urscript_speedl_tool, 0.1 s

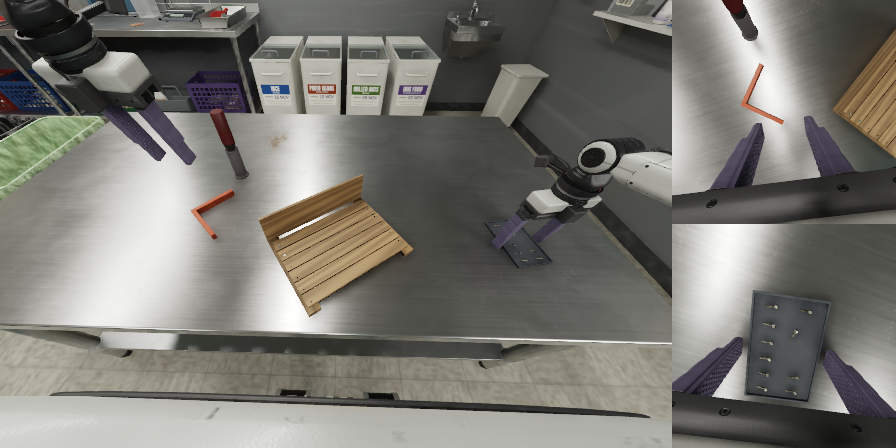R 491 493 347, 0 100 0, 99 0 15, 112. L -316 251 377, 5 98 20, 98 -1 -20, 56. Base. Head 2 51. Camera 506, 0 78 63, 100 0 0

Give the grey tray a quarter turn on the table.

speedl(in_tool([0.000, 0.000, 0.000, 0.00, 0.00, 0.00]), a=5) # right
rq_move(111) # right
speedl(in_tool([0.000, 0.000, 0.000, 0.00, 0.00, 0.00]), a=5) # left
rq_move(143) # left
set_base([0.000, 0.000, 0.00])
set_head([0.00, 0.00])
